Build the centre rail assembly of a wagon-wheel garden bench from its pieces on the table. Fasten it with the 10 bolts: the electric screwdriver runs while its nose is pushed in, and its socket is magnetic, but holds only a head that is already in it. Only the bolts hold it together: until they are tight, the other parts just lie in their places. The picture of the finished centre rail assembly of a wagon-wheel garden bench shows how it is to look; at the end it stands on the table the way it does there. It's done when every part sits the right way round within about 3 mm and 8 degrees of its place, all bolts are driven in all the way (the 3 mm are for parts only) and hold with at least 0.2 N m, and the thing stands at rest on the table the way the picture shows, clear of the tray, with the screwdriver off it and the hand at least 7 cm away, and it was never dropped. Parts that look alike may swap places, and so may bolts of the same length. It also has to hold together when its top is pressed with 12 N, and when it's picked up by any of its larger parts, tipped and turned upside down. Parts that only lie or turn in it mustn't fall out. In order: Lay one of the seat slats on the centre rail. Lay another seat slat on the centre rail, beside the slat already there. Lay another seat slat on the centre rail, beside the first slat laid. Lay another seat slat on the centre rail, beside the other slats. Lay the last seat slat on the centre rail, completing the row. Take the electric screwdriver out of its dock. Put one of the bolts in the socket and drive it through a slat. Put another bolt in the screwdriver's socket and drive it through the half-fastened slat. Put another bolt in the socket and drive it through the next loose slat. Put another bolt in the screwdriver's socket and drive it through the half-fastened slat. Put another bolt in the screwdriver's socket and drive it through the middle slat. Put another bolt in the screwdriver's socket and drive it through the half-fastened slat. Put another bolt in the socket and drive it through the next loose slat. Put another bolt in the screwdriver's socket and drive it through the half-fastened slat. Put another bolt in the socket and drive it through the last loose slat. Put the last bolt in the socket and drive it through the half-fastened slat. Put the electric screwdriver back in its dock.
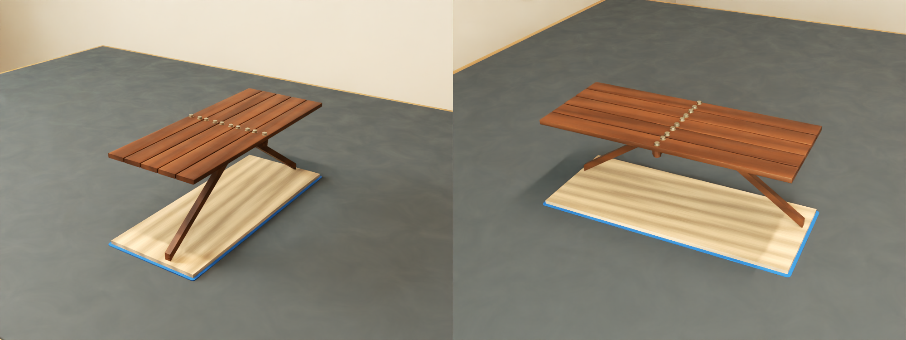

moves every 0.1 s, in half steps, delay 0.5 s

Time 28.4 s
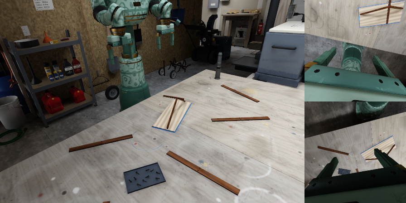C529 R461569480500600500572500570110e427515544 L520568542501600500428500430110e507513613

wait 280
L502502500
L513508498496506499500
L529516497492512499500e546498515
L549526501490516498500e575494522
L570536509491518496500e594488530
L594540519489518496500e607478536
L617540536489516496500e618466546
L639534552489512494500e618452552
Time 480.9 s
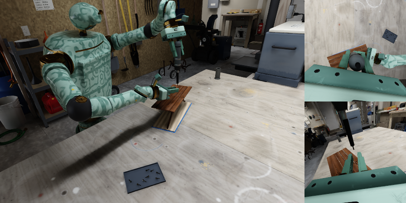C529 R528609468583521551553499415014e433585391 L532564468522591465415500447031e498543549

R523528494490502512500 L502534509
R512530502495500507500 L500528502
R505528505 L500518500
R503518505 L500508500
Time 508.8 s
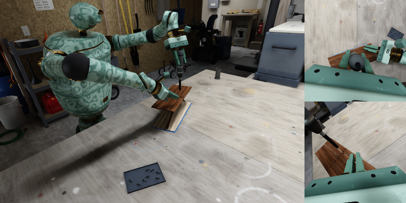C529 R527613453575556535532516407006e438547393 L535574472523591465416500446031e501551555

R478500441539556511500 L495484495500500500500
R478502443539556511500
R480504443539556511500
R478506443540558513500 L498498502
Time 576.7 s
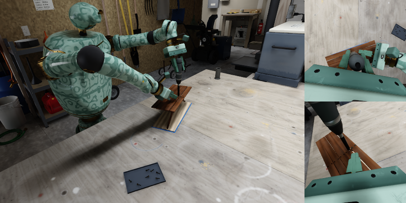C529 R528620468569559543553499415000e448544405 L534586475522591465416500446031e502555560

hold
hold
hold
hold
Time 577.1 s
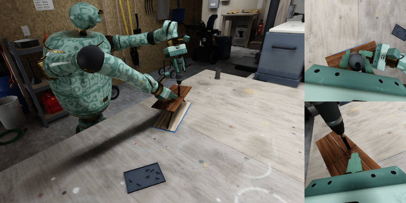C529 R528620468569559543553499415000e448544405 L535586475522591465416500446031e502556560

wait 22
L498502500
L498504500
L498506502
hold
L500506502
hold
L498506500
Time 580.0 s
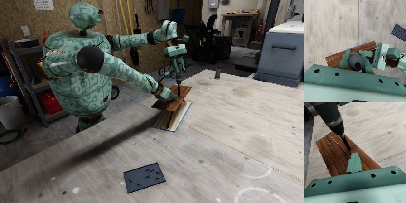C529 R528620468569559543553499415000e448544405 L534586475523591465416500446031e502556561

L498506500
hold
hold
L500506500
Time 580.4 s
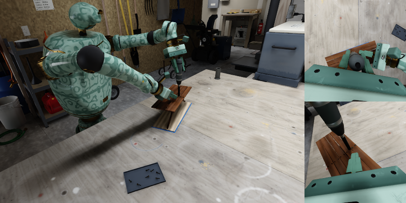C529 R528620468569559543553499415000e448544405 L534587475523591464416500446031e502556561

L498508500
hold
hold
hold
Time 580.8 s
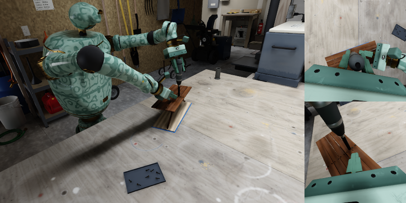C529 R528620468569559543553499415000e448544405 L534587475523591465416500446031e502556561

hold
L500506502
hold
hold
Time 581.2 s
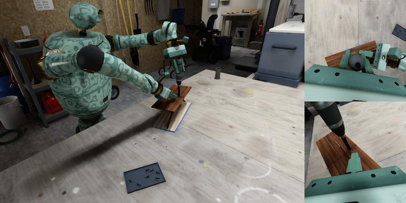C529 R528620468569559543553499415000e448544405 L534587475523591465416501446031e502557561

L498508500
hold
hold
hold
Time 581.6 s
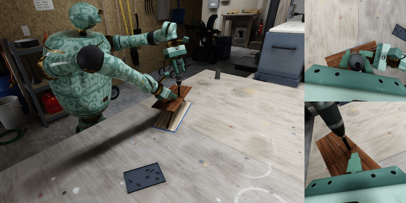C529 R528620468569559543553499415000e448544405 L534587475523591465416500446031e502557561

hold
hold
hold
hold
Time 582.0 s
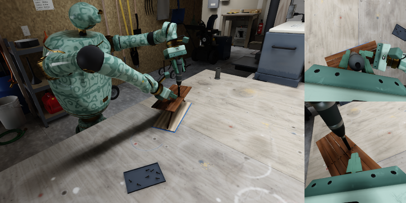C529 R528620468569559543553499415000e448544405 L534588475523591465416500446031e502557561

L498508500
hold
hold
hold
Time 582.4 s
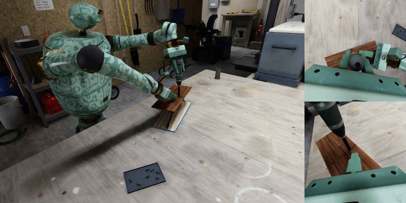C529 R528620468569559543553499415000e448544405 L534588475523591465416500446031e502557561

hold
hold
L500508502
hold
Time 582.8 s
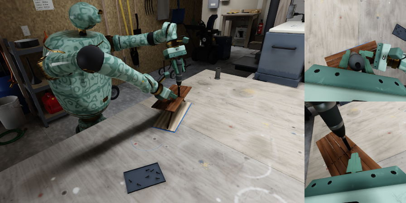C529 R528620468569559543553499415000e448544405 L534588475523591465416501446031e502557561

hold
L498506500
hold
hold
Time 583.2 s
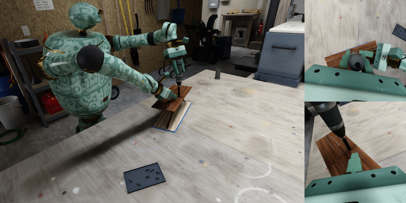C529 R528620468569559543553499415000e448544405 L534588475523591465416501446031e502557561

hold
L500508500
hold
hold
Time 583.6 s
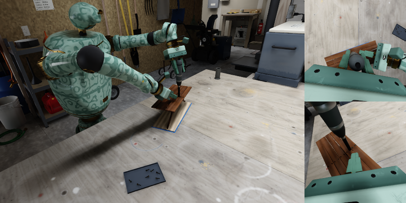C529 R528620468569559543553499415000e448544405 L534588475523591464416500446031e502557561

L498506502
hold
hold
L500508500
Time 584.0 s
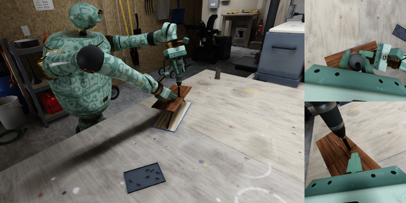C529 R528620468569559543553499415000e448544405 L535588475523591465416500446031e502557561

hold
hold
hold
hold
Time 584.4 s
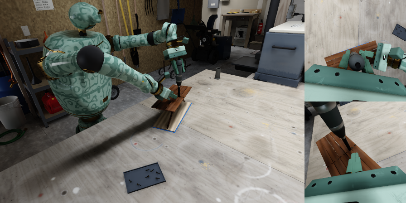C529 R528620468569559543553499415000e448544405 L534588475523591464416501446031e502557561

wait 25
R500500500
R500504500
R500508500
R498508500
R498508500
R500508500
R502510500
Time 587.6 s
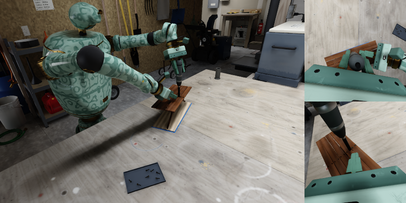C529 R528620468569559543553499415000e448544405 L535588475523591465416500446031e502557561

R500510500
R500500500 L500498500500500500500
hold
hold
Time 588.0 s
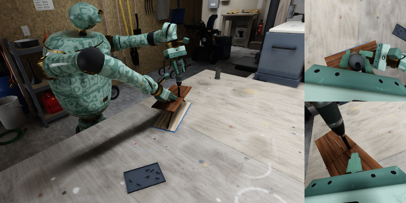C529 R527622468569559543553499415000e448546404 L535588475523591465416500446031e502557561

hold
hold
hold
hold
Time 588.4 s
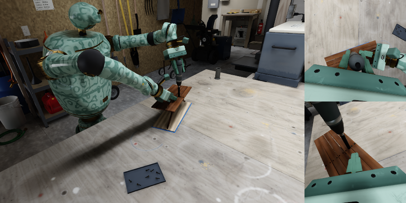C529 R528622468569559543553499415000e448547404 L534588475523591464416501446031e502557561

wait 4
L500498500
R500502502 L500492500
L500486500
L500478500
L498464500
L498462500
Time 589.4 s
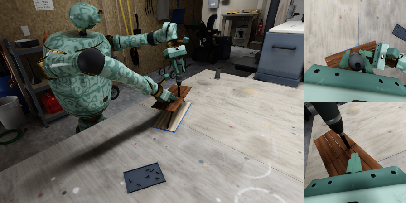C529 R528622468569559543553499415000e448547404 L535588475523591465416500446031e502557561

L498474500
hold
hold
hold
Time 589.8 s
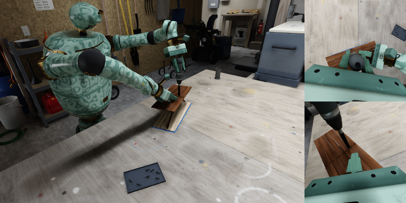C529 R528622468569559543553499415000e448547404 L535585475523591465416500446031e502556560

L498496502
hold
hold
hold
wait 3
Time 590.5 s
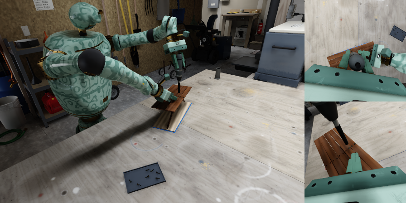C529 R528622468569559543553499415000e448547404 L535581475523591465416500446031e501553560

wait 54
R498500500500500500514
R494492497500500500506 L498490500
R491476496500500500508 L498482498
R486458485504508501500 L494466491
R481446472510518502500 L489450484
R478454455520534504500 L484442475
R480472441528550505500 L487444471500500500500
R484488432531558508500 L490456476
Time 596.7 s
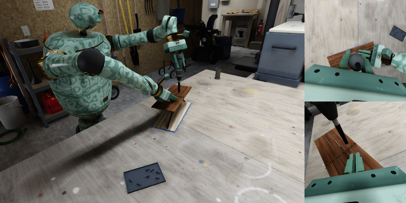C529 R527621468569559543553499415002e448546404 L535580475523591465416500446031e501552560

R487496428531560508500 L495470485
R485498428531560510500 L497482493500500500500
R479502429530560512500
R479506429530560512500
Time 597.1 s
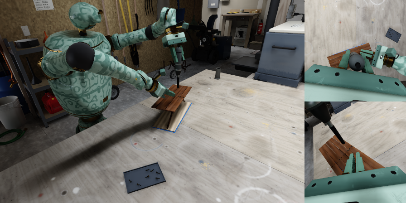C529 R523612460575556535537510407006e442540399 L533570471523591465416500446031e500547555

R480510429530560512500
R481512427532560514500
R479516427532560516500
R475520426529560518500e489494494
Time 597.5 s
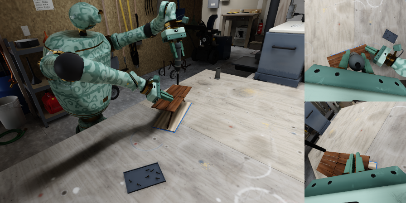C529 R520611445582556513493533406006e434546390 L532565467522591465416500446031e498542550

R473524426529560518505
R471528426529560520500
R471532426531558522503
R473534428531558522500
